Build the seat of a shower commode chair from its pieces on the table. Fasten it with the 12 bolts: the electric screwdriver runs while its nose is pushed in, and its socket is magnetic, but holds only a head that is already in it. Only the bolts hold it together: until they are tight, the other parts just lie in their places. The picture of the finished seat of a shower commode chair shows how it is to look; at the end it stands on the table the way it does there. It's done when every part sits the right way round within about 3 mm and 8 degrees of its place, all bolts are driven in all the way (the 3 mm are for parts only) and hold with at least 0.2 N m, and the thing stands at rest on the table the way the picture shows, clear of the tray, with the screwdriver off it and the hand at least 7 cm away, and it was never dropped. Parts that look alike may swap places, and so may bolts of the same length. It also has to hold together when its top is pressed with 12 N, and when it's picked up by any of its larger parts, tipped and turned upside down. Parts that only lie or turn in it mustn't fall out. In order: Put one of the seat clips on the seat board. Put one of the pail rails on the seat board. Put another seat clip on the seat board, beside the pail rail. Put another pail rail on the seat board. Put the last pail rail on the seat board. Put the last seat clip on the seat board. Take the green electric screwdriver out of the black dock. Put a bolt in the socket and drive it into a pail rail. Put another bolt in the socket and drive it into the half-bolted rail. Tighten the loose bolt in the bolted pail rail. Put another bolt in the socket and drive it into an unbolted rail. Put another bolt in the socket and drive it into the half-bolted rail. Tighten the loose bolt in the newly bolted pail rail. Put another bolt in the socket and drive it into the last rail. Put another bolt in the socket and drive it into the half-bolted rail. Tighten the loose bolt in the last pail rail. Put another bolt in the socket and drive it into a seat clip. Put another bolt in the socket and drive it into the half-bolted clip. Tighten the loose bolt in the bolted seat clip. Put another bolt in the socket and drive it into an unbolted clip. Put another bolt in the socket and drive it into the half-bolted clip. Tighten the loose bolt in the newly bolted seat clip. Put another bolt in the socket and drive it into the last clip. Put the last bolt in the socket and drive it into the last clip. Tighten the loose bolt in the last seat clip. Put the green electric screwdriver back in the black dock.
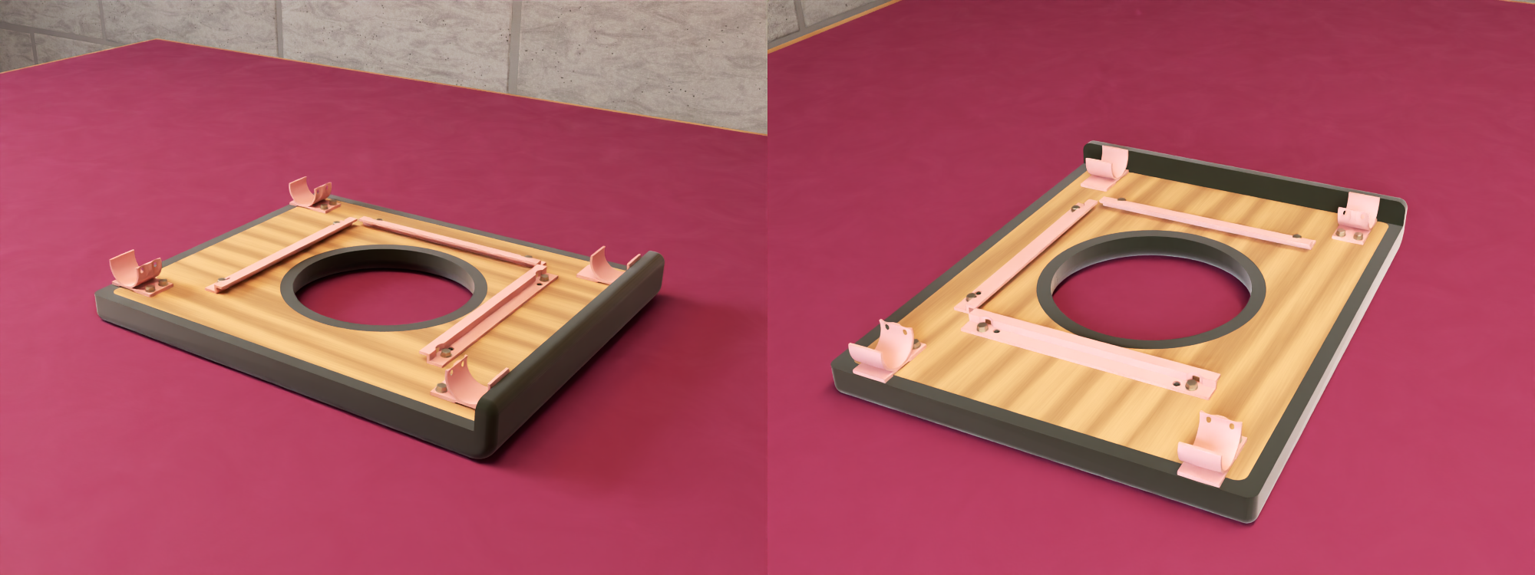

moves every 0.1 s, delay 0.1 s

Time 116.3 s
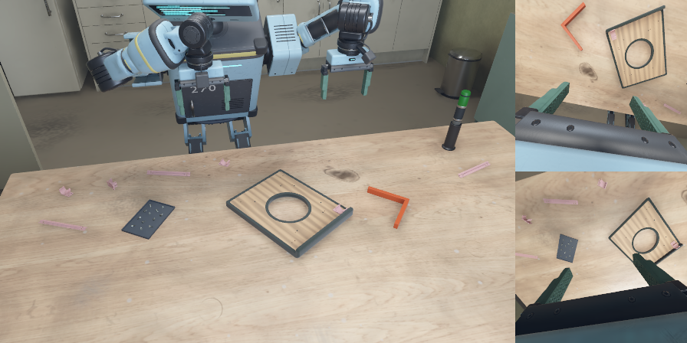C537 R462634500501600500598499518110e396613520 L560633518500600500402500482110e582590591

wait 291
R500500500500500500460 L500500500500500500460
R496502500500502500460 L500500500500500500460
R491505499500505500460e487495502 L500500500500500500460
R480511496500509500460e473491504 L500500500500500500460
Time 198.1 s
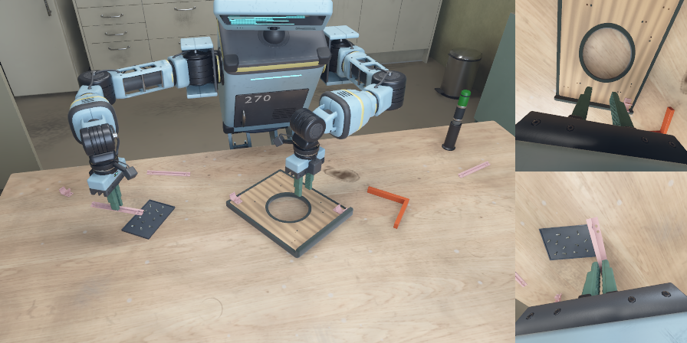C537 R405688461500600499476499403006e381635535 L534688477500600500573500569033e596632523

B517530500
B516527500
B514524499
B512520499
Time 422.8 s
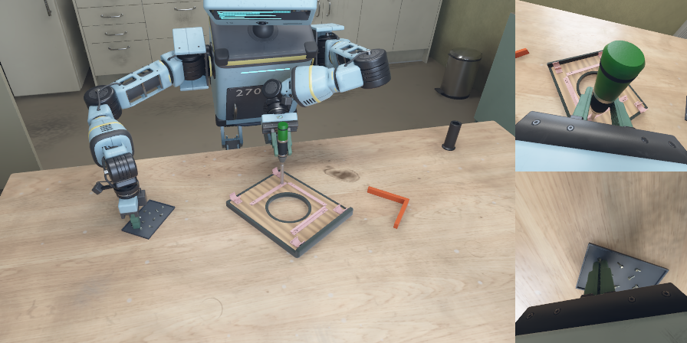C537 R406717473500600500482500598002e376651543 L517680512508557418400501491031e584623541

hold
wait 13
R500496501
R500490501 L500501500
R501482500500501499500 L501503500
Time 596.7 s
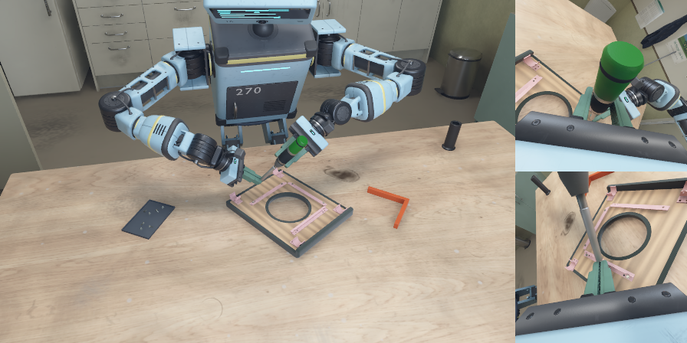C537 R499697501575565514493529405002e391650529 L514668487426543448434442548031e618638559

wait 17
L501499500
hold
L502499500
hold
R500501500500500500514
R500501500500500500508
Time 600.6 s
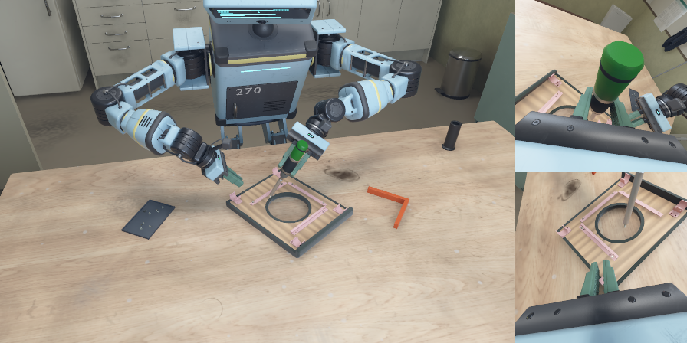C537 R479698497561578512534488407009e383647535 L519670471452553430413471539031e610636552

R467505493478473507500 L513501462493488479500
R467505495480472507500 L511504470495490483500
R467505496481471508500 L507510480496492487500
R466506496482470508500 L504513489498496493500
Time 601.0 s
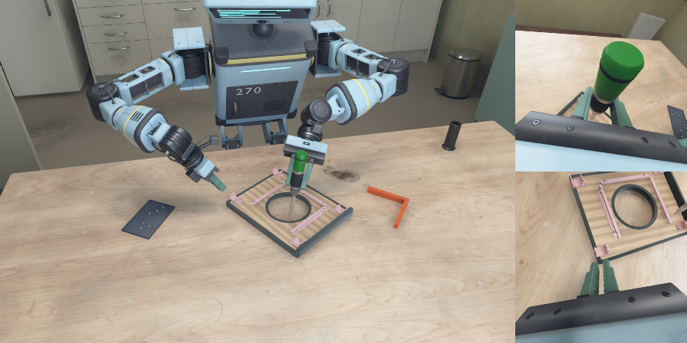C537 R467700495550586510565470431009e379645539 L523671459475556421404495528031e599633546

R465506495483469508500 L501514496
R466506495485469509500 L500511500500500499500
R466505495486469509500 L500508501
R466505495487468509500e494494506
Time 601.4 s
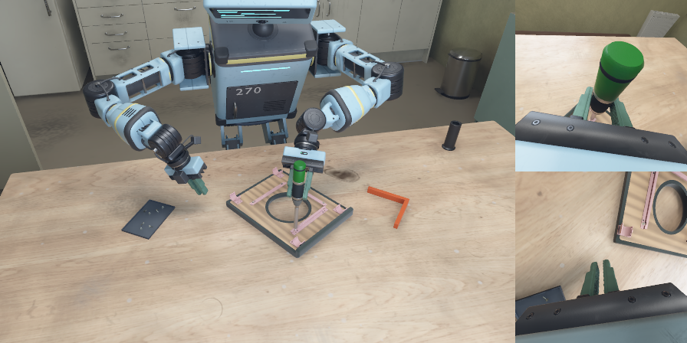C537 R450702493533594506593469482009e376644542 L523677457479556420403500526031e597635545

R466505495488467509500
R468504495490467509500
R468504495492467510500
R466505494493467510500
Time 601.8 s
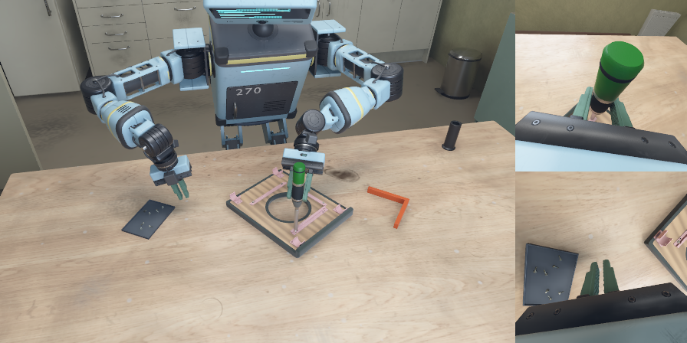C537 R436705491517598504593483532009e374643544 L523677457479556420403500526031e597635545

R465506494494467510500
R467509495495469510500e496497505
R473511495496473509500
R484514497498482505500
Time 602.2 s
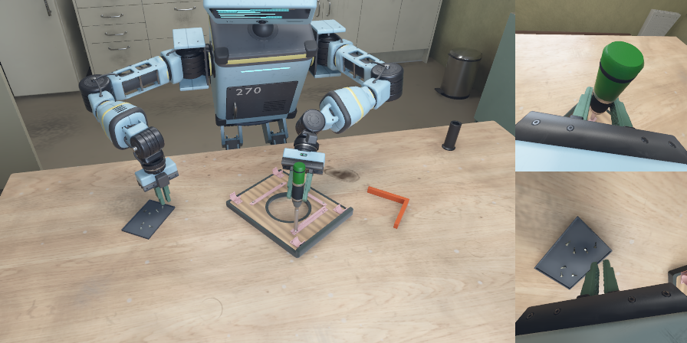C537 R423708488504600501573497568009e372642547 L523677457479556420403500526031e597635545

R494517500500492502500
R499513501500498501500
R500508501
hold
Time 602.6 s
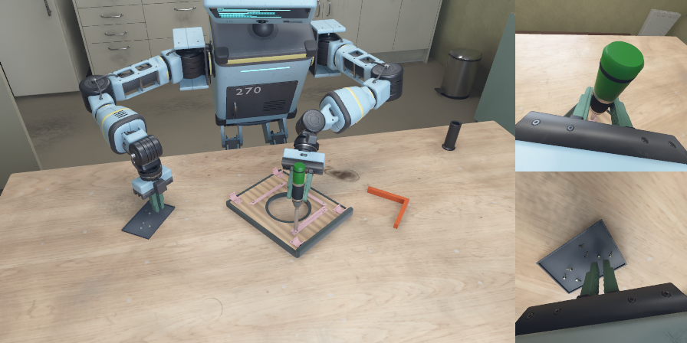C537 R421713488500600500565500576009e372644546 L523677457479556420403500526031e597635545

hold
hold
hold
hold
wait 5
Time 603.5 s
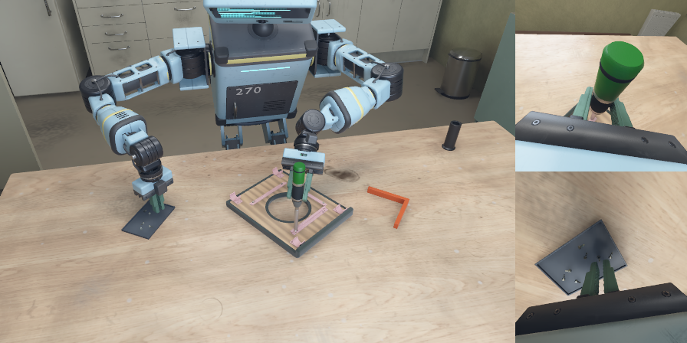C537 R421714488500600500565500576009e372644546 L523677457479556420403500526031e597635545

hold
hold
hold
hold
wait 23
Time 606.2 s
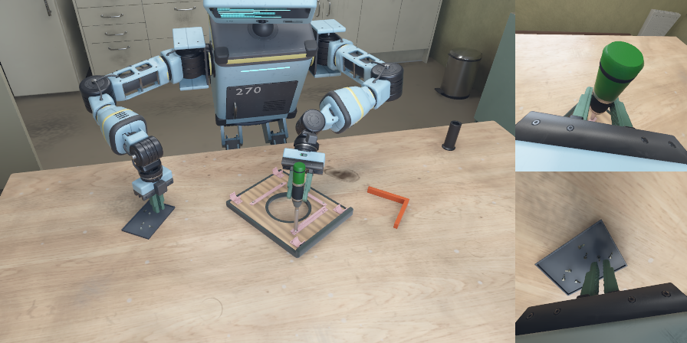C537 R421714488500600500565500576009e372644546 L523677457479556420403500526031e597635545

hold
hold
hold
hold
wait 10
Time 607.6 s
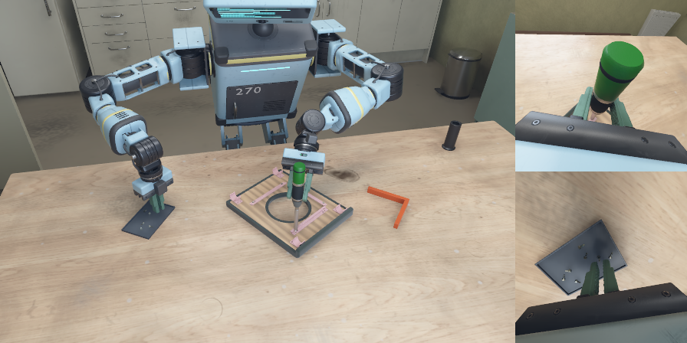C537 R421714488500600500565500576009e372644546 L523677457479556420403500526031e597635545

R500501499500503500500
R498504499500508500500 L500501501
R498505499499509500500
R498505500499506500500 L500501500
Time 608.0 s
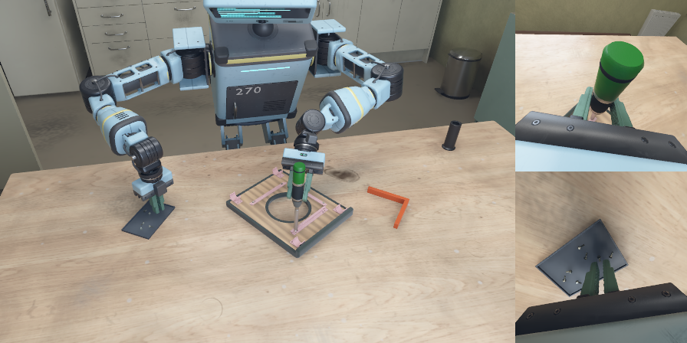C537 R420715488500600500570500571009e372645547 L523678457479556420403500526031e597636545

R499503500500502500500 L500500500
R500503500 L500501501
R501503500 L500501501
L500501500
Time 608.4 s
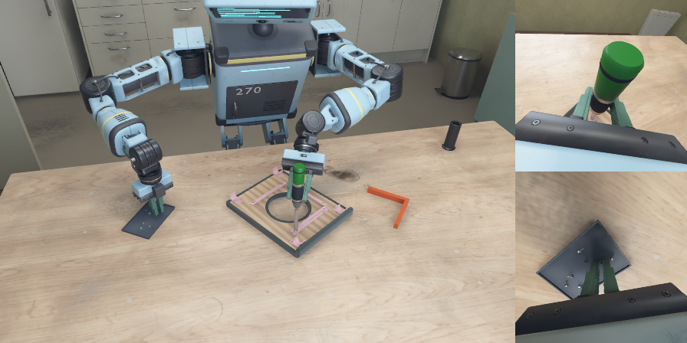C537 R420717488500600500573500569009e373645546 L523678457479556420403500526031e597636545

R500501501 L499501500
R500501501 L499501500
hold
L500500500
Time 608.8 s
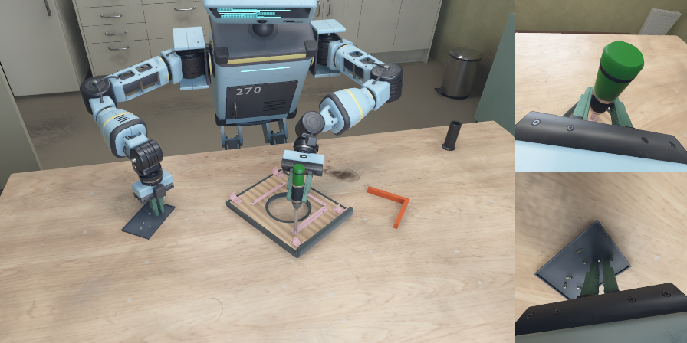C537 R420717488500600500573500569009e372645546 L523679457479556420403500526031e597636545

R500500500500500500491
hold
hold
hold
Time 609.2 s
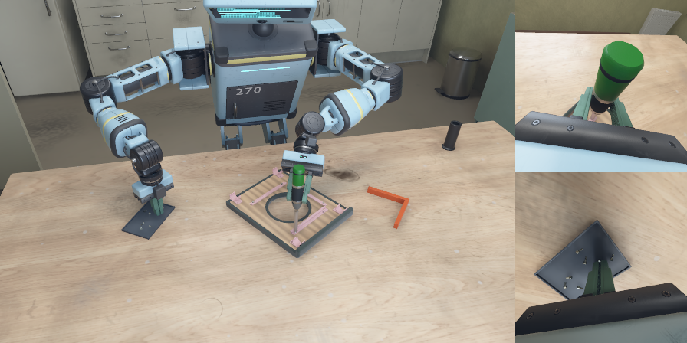C537 R420717488500600500573500569002e373645546 L523679457479556420403500526031e597636545

hold
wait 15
L501500500
hold
L502501500
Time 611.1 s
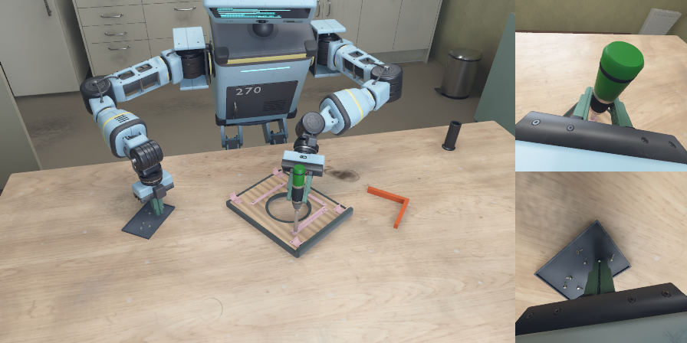C537 R420717488500600500573500569002e373645546 L523679457479556420403500526031e597637545

L501501500
L501501500
L500501500
hold
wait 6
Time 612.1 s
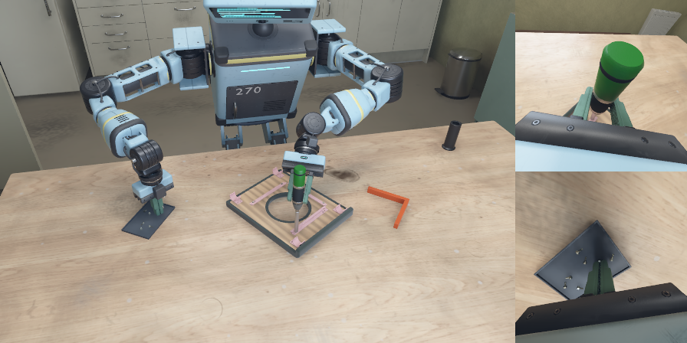C537 R420717488500600500573500569002e373645546 L524680457479556420403500526031e597637545

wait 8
L500502500
L498502501
L497502502
hold
L498501501500500501500
L498501501
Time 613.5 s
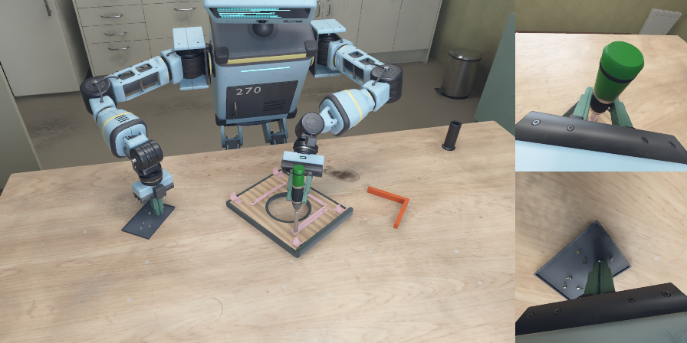C537 R420717488500600500573500569002e373645546 L523680457480556420403501525031e597637545

hold
L499501499
L500501499
hold
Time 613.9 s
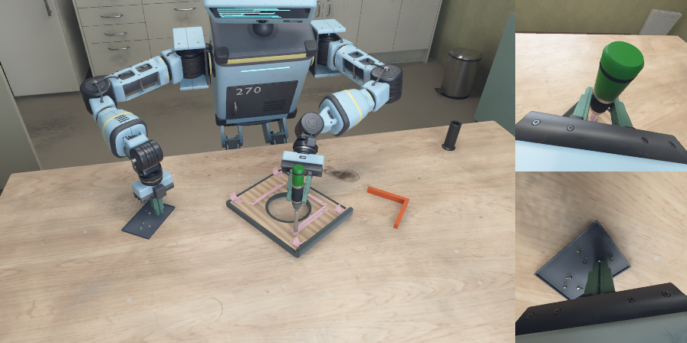C537 R420717488500600500573500569002e373645546 L523680457480556420403501525031e597637545

hold
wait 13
L499501499
L499500498
hold
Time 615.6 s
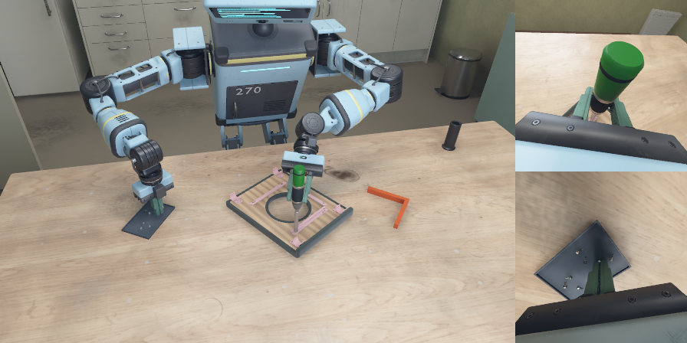C537 R420717488500600500573500569002e373645546 L523680457479556420403501525031e597637545

L498500498
hold
L499500499
L500500500
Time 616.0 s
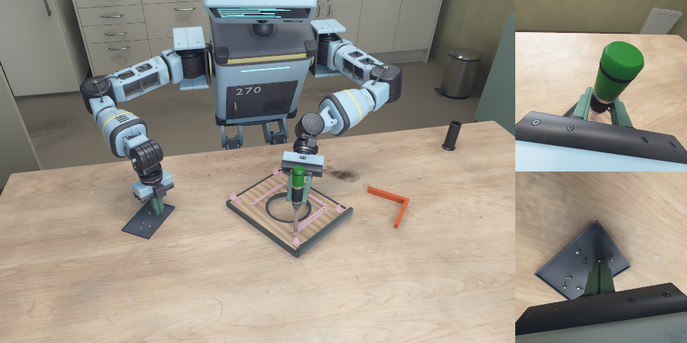C537 R420717488500600500573500569002e373645546 L523680457480557420403501525031e597637544

L501500501
hold
hold
hold
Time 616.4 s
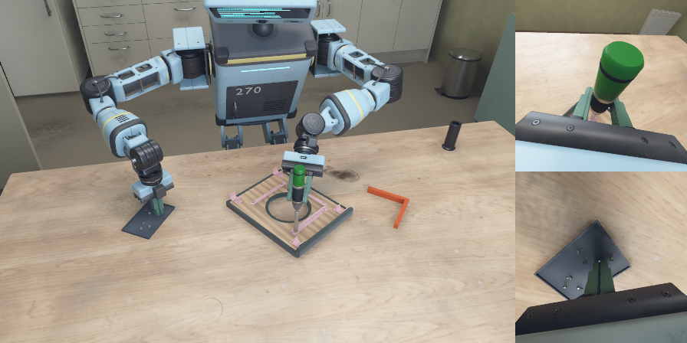C537 R420717488500600500573500569002e373645546 L524680457479556420403500525031e597637545

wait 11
R500497499
R500492499 L500501500
R501485499 L500502500
R503477500500502500500 L500504500
R511476500501508498500 L500505499
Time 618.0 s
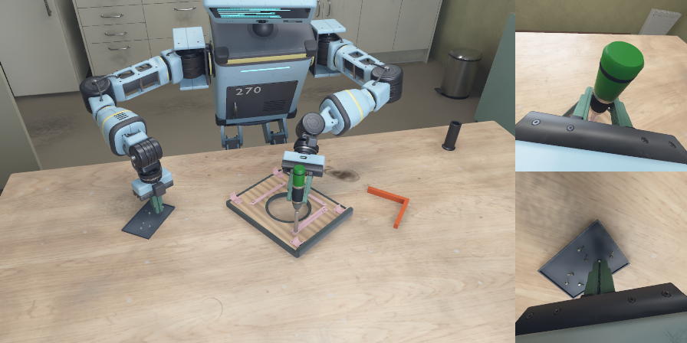C537 R420712488500600500573500568002e372644547 L524680457479556420403500525031e597637545

R521481501501515494500 L500506499
R531489502502523492500e505496493 L500506499
R539495502504529490500 L500505500
R542498502506532489500 L500505500
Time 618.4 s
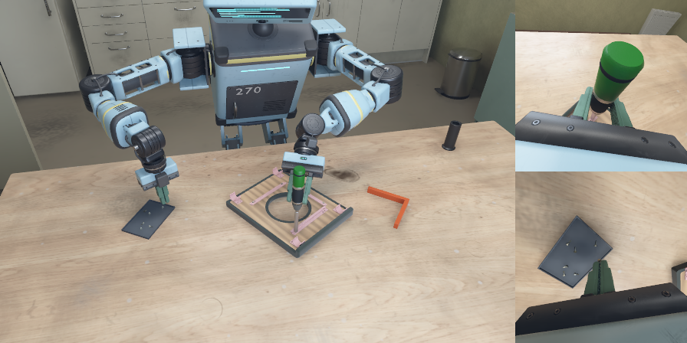C537 R433705489511599501591489541002e374642544 L523680457479556420403500525031e597638545

R542499502507532488500
R542499502508532488500
R543500503509532489500e509504490 L500506499
R544500502511532489500
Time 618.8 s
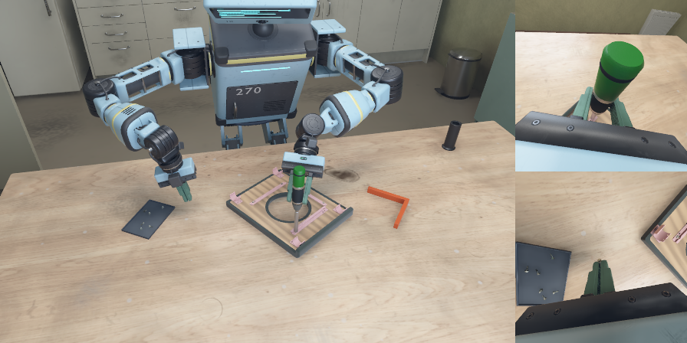C537 R449704490527596503596473499002e378645539 L524681457479556420403500525031e598638545

R543499501512531489500
R543497501513530489500 L499505500
R543498502515530489500 L499506500
R543498502516529489500e514505489 L500506500
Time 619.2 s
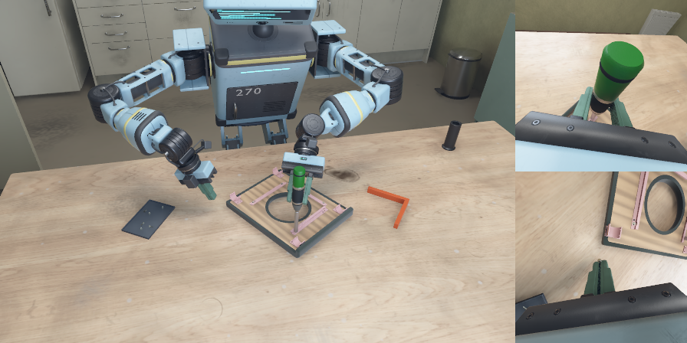C537 R468704491543590504580464452002e384648534 L523681457479556419403501525031e598638545

R542497502517529490500
R542496502519528490500 L500504499
R543496503520527490500 L500500499
R542496502520526490500 L500499499
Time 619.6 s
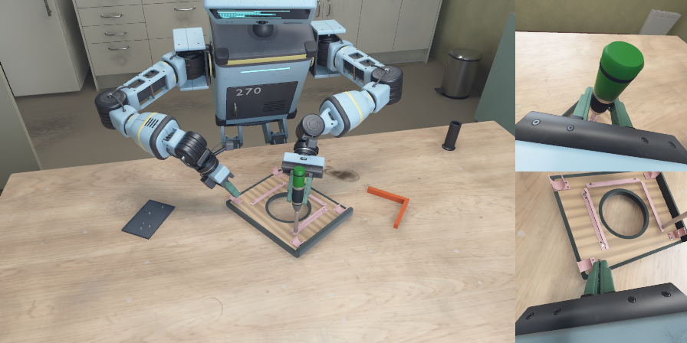C537 R486702492559581506546473415002e391651530 L524681457479556420403500525031e598638545

R541497502521524490500e517507491 L500501500
R535503502518519492500
R527510502513514495500
R518517502508508497500
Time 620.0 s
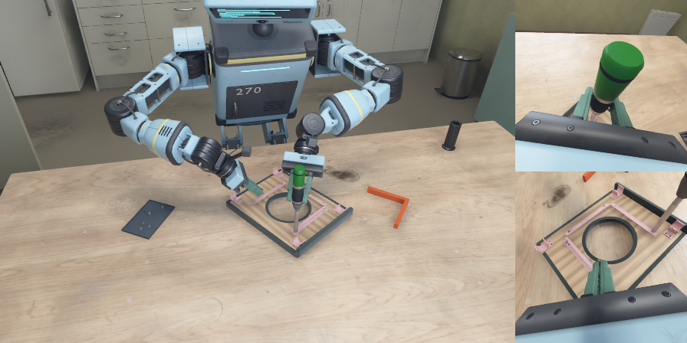C537 R503702493570571507515496401002e398655526 L524680457479556420403500525031e598638545

R511518501
R506515501500501499500
R503510501
R501507500
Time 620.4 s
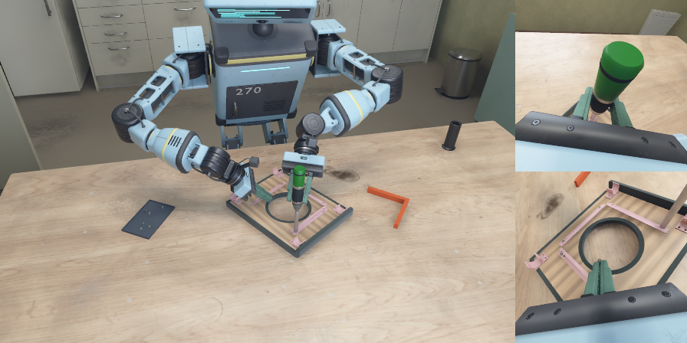C537 R507709493572569507509500400002e401658526 L524680457479556420403500525031e598638545

R500506499
R499505499
R499504500
hold
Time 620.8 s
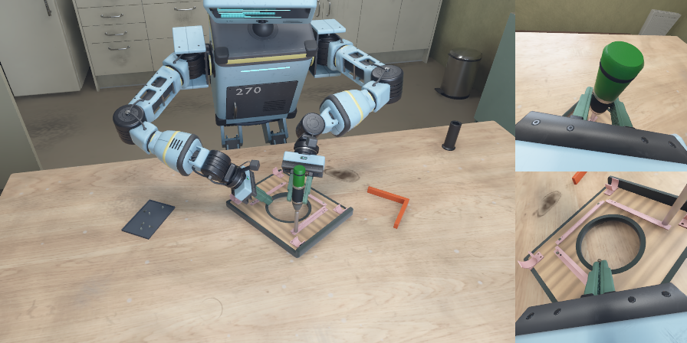C537 R507711493572569507509500400002e401660526 L524680457479556420403500525031e598638545

hold
hold
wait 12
L500498499
L499493499
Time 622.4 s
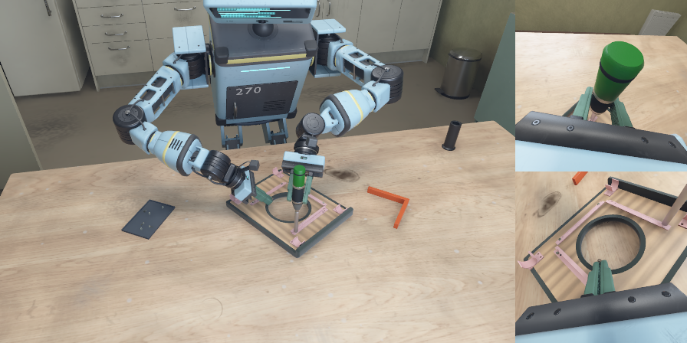C537 R507711493573568507509500400002e401660526 L524680457479556420403500525031e598638545

L499489500
L499486501
L500487501
L500485500
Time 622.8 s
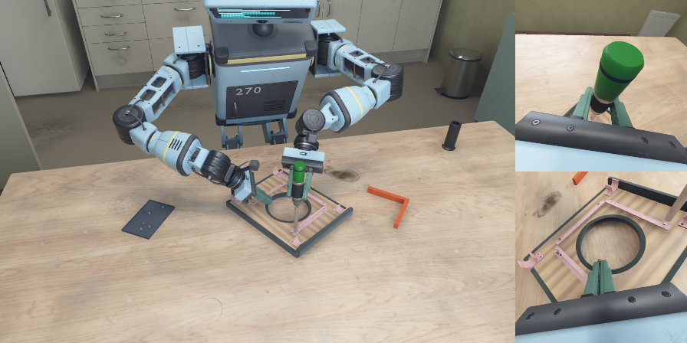C537 R507711493573568507509500400002e401660526 L523676458479556420403500525031e598635545

R499499501 L500485500
R499492501 L500488502502498501500
R497480502503501500500 L500491510508491505500
R492471505506503500500 L499493521514484509500
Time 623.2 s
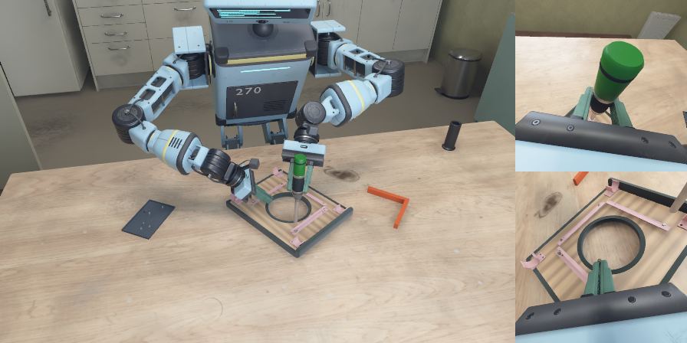C537 R507707494572569507509502400002e400658526 L523671459482559422402496520031e597631545

R481468512514508499500e479483508 L499494528518478511500e491486497
R473469517521512499500 L499493530519475511500
R480480515519510499500 L499492530519473510500
R494493511512506499500 L499493531518472509500
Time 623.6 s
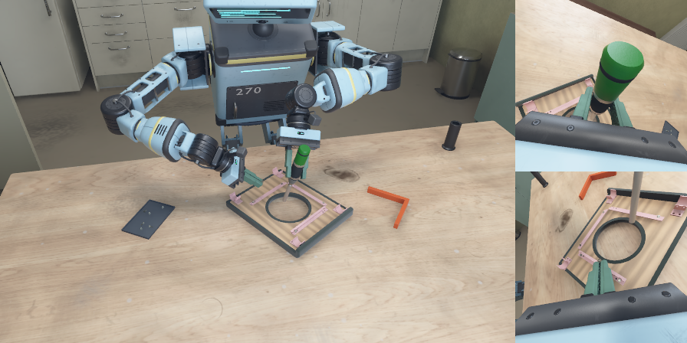C537 R498695499574566513495525403002e391652530 L523668471496577436404479481031e593626544

R503502507506503500500 L500493531516471508500
R505505503 L499494531515470507500
L496497526512475504500
R501502500 L495500519508482502500
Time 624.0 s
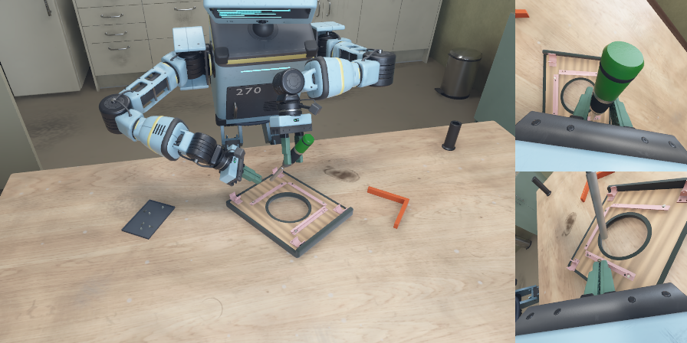C537 R499696501575565515493530405002e391652530 L522666485511589457424479438031e586623542

R500501500 L496504512504490501500
L497505506
L498504502
hold
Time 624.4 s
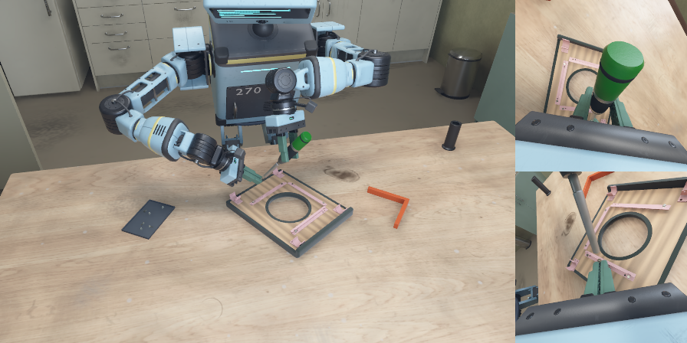C537 R500696501575565515493530405002e391653530 L521667487513590459428480433031e584623541

L500499500501500500500
hold
L500499500
hold
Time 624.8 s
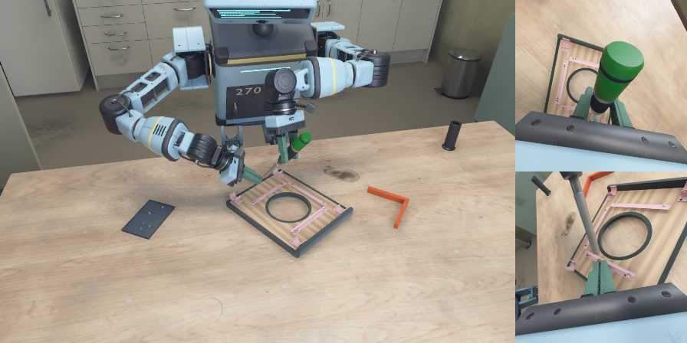C537 R499696501575565515493530405002e391653530 L521667487513591460428481433031e584623541

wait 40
L499500501
L497502501499500500500
L495504501
L496504502
R500499500 L497503502
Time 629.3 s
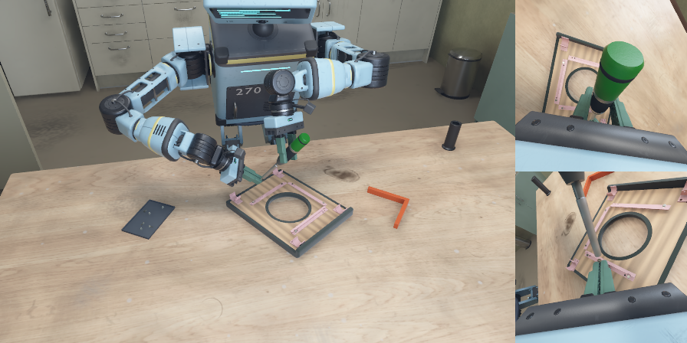C537 R499696501575565515493530405002e391653530 L519669487513590459428480433031e583624541

L498503501
L499502501
L499501501
hold
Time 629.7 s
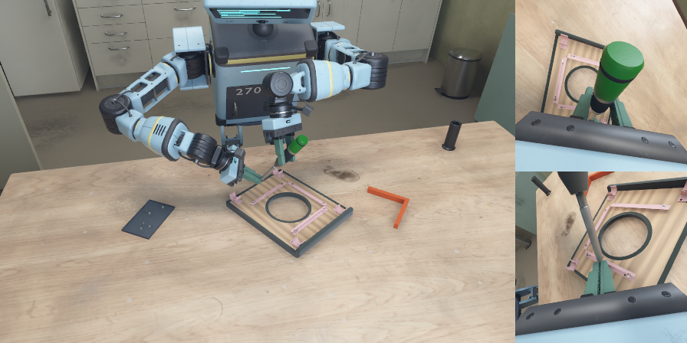C537 R499696501574565515493530405002e391652530 L519670488513590459428480433031e582625541

hold
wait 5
L499500499
hold
L500500500
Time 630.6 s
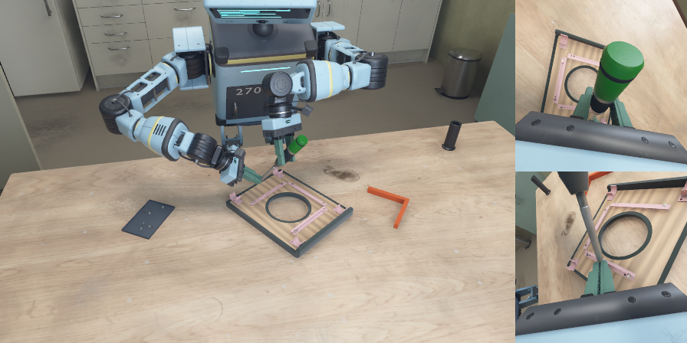C537 R499696501574565515493530405002e391652530 L518670487513591460428480433031e582625540

L501499502
L500499503
L499499502
L497499501
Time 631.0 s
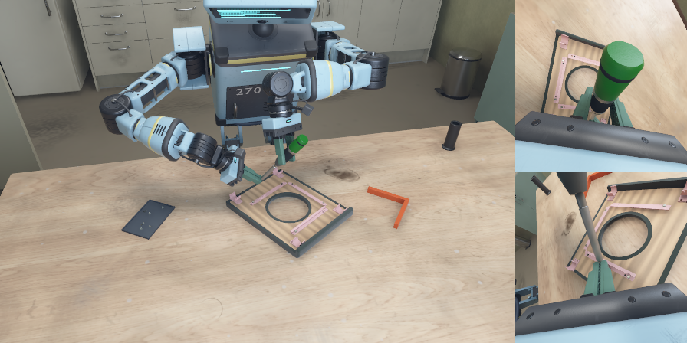C537 R499696501574565515493530405002e391652530 L519670488513590459428480433031e582624541

L497500499499502501500
L498500499495508503500
L499500499492513506500
L499500499491515506500
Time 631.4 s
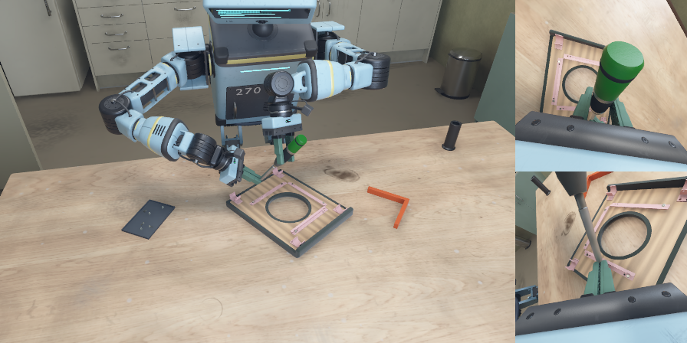C537 R499696501574565515492530405002e391652530 L518670488502587451421472446031e587626542

L498500499491516506500
L497499498490516506500
L497499499490515506500
L498498499490515505500
